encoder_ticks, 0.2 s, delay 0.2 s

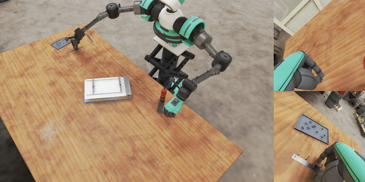R joints 88 48 -89 56 51 -88 108, 610 -503 15, 0 0 -100, -7 -100 0, 17, tips 15 25 124, 15 69 126, 6 43 74, -10 40 66, -21 39 59. L joints 70 79 -55 84 81 -56 4, 581 500 123, 1 0 -100, -100 0 -1, 0, tips 11 -46 122, 18 -50 124, 6 -45 63, -10 -43 56, -21 -42 51. Torso joints 180. Base. Camera 1239 891 1115, -48 -48 -74, -75 66 6
3055,2591,1037,2688,2631,1050,3274,17,15,25,124,15,69,126,6,43,74,-10,40,66,-21,39,59,2842,2944,1427,3002,2975,1411,2090,0,11,-46,122,18,-50,124,6,-45,63,-10,-43,56,-21,-42,51,180,0,0,2048

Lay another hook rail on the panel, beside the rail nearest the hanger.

3054,2589,1037,2686,2631,1051,3274,5,15,32,124,16,58,125,6,43,74,-10,40,66,-21,39,59,2842,2944,1427,3002,2974,1411,2090,0,18,-68,111,22,-27,111,6,-44,64,-10,-43,56,-21,-41,51,180,0,0,2048
